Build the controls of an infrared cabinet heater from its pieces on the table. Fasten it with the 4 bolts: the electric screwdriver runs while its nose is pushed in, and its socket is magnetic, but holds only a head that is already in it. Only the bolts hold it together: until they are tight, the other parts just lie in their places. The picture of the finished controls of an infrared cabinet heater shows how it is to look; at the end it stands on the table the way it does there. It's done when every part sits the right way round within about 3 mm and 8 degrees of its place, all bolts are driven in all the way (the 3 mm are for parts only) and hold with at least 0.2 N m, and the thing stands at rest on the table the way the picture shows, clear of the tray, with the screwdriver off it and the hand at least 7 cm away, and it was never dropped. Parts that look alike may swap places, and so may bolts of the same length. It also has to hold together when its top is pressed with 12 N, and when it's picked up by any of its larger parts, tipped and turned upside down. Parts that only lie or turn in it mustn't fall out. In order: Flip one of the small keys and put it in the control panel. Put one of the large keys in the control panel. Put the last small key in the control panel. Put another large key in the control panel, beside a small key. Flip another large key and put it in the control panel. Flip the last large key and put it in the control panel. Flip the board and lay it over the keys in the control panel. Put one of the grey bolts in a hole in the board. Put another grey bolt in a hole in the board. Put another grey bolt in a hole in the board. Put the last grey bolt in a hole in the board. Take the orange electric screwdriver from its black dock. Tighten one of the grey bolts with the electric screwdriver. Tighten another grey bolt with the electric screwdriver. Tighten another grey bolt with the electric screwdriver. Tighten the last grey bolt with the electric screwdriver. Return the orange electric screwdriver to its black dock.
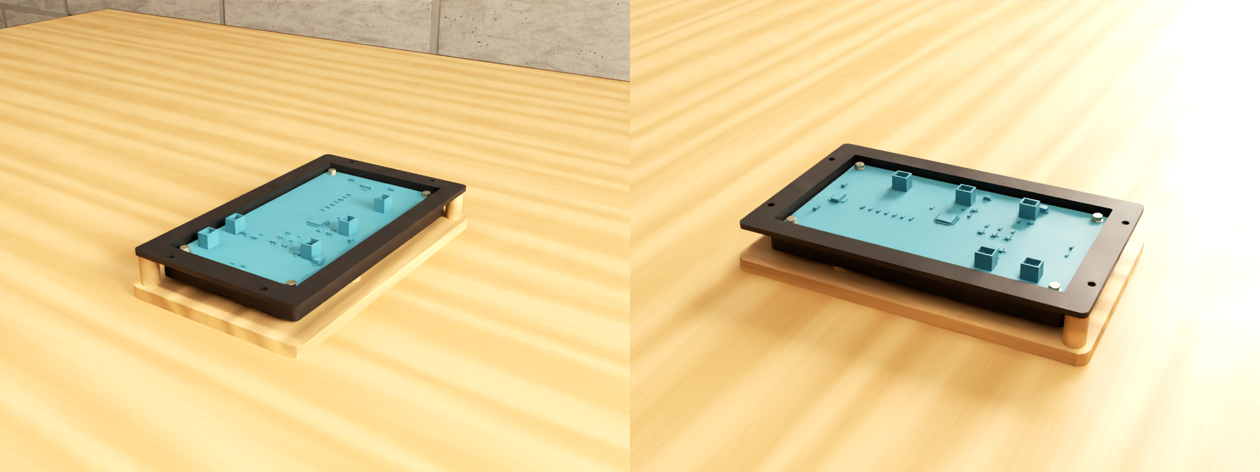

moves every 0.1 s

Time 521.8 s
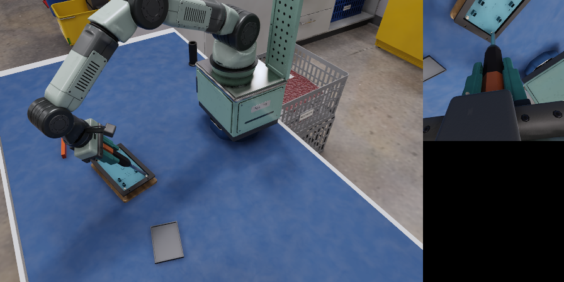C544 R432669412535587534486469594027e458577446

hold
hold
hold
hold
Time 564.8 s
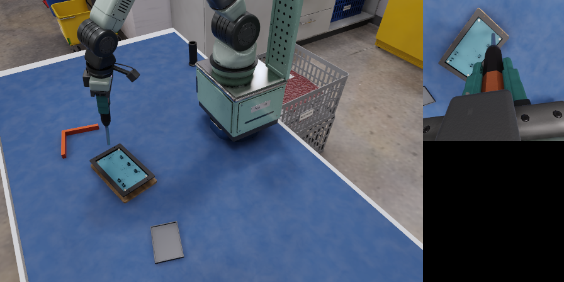C544 R420653448486599507491492599027e477539477

R498497522494501488500
R499503515496501492500
R499507508
R500507502
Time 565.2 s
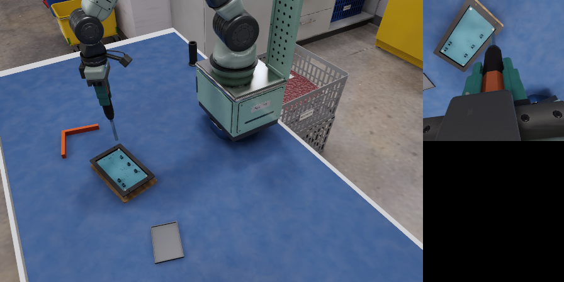C544 R419654455499600500491500600027e472540484

R500504501500500500500
hold
hold
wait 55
R500500500
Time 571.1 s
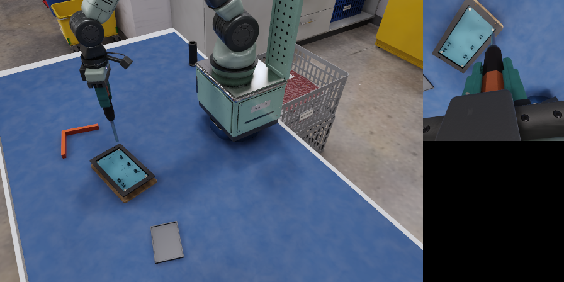C544 R419655455499600500491500600027e472540484

R499502500
R499504500
R499505500
R499506500
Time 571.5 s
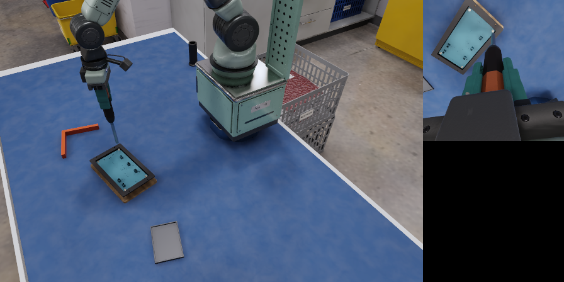C544 R419657455499600500491500600027e471541484

R499505499
R499505499
R500505500
R501505500
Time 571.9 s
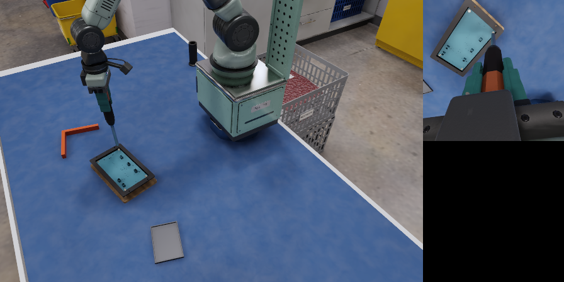C544 R419659455499600500491500600027e469542483

R501505499
R500505499
R500504500
R500504501
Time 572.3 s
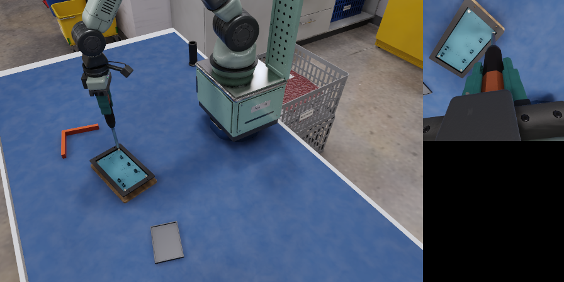C544 R419661455499600500491500600027e468543482

R500504501
R500504500
R500503500
R501502500
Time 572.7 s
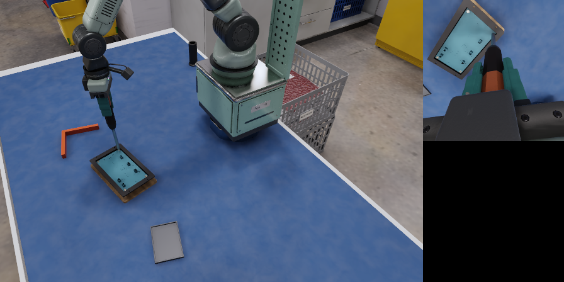C544 R419663455499600500491500600027e467544482

R501501500
R500501499
R499500500
R499501500
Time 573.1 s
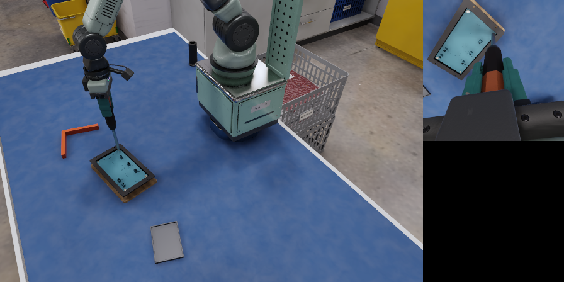C544 R419664455499600500491500600027e467544481

R499502500
hold
R500503500
R500504500
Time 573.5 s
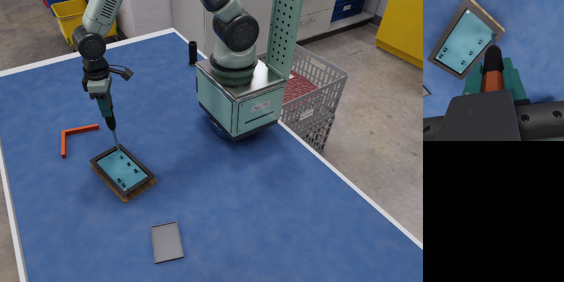C544 R419664455500600500491500600027e466544481

R500504500
R500505500
R500506501
hold
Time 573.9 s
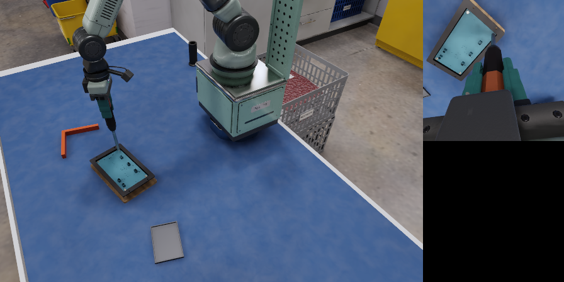C544 R418665455500600500491500600027e466545481

R500504501
R500505500500500500500
R500506500
hold
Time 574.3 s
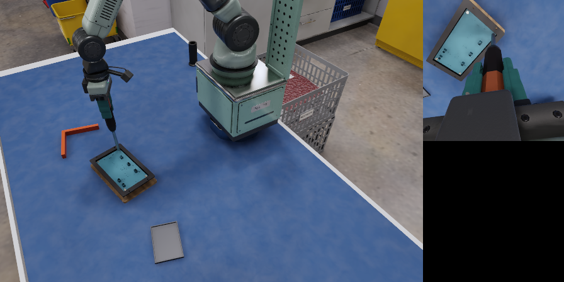C544 R418665455500600500491500600027e465545481

R501506500
hold
hold
hold
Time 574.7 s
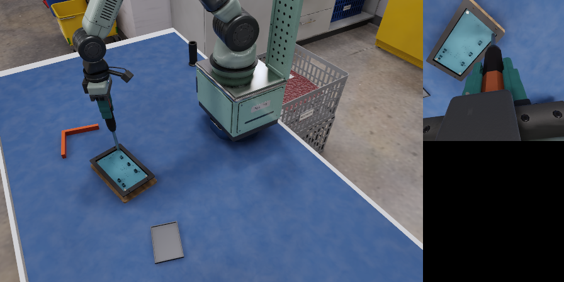C544 R418666455500600500491500600027e465545481

hold
R501506500
hold
hold
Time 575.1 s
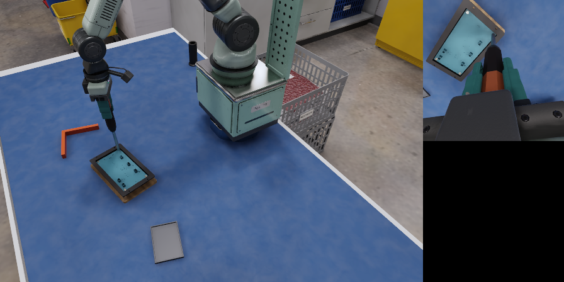C544 R418666455500600500491500600027e465545481

hold
R500506500
R501506500
hold
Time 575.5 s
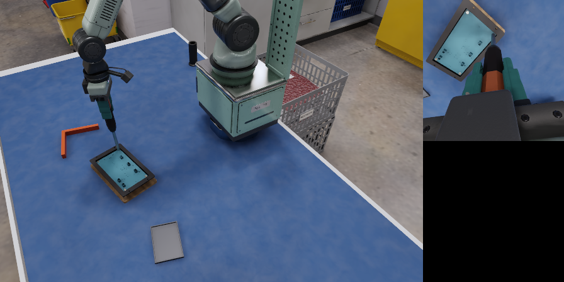C544 R418666455500600500491500600027e465545481

hold
hold
R501506500
hold
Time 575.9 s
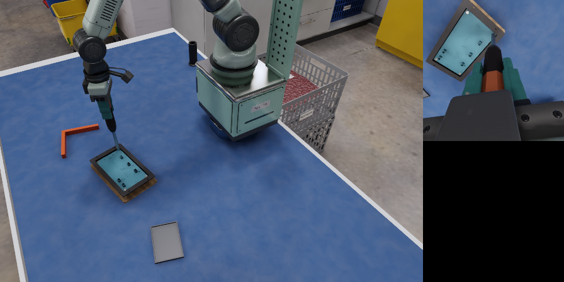C544 R418666455500600500491499600027e465545481

hold
R500507500
hold
hold
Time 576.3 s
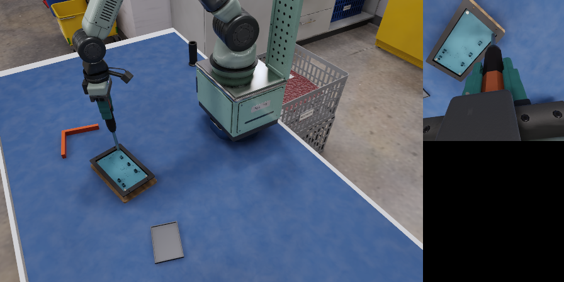C544 R418666455500600501491499600027e465546481

hold
R501507501
hold
hold
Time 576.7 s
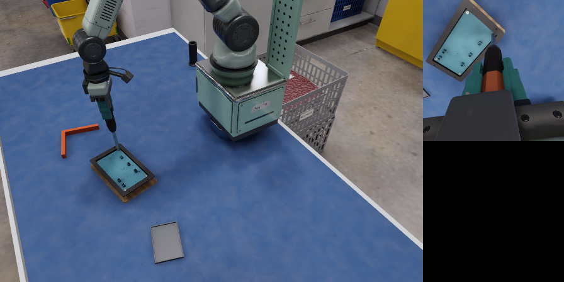C544 R418666455500600500491500600027e465545481

R502507500
hold
hold
hold
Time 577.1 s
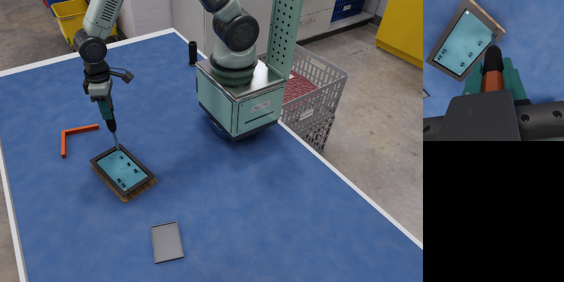C544 R419666455499600500490500600027e465545481

hold
hold
hold
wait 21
R501505500
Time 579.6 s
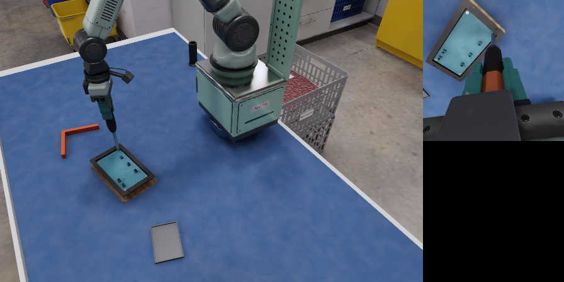C544 R419666455499600500491500600027e465545481

R502501498501500501500
R504498496502500502500
R507498493504500504500
R509501491506500505500
